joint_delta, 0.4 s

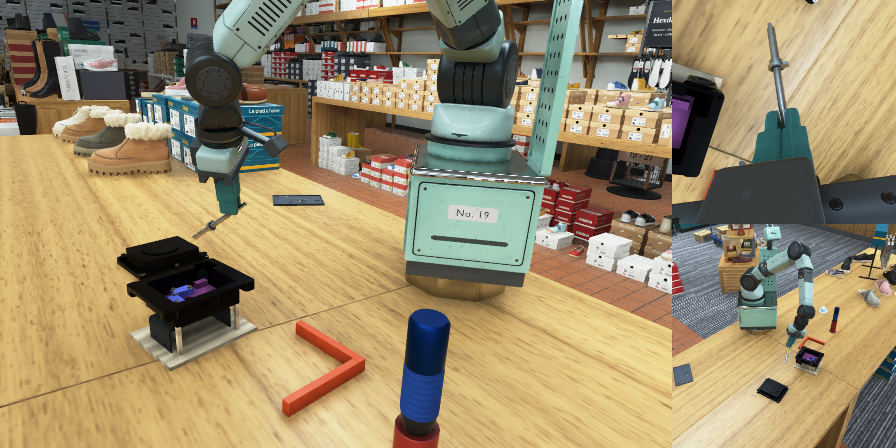R joints -70 49 -42 108 16 42 20, 383 181 168, 9 -37 -93, 6 -93 37, 5. Camera 81 870 389, 17 -93 -32, -98 -19 4

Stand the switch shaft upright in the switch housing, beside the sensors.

R541497548411449619393495
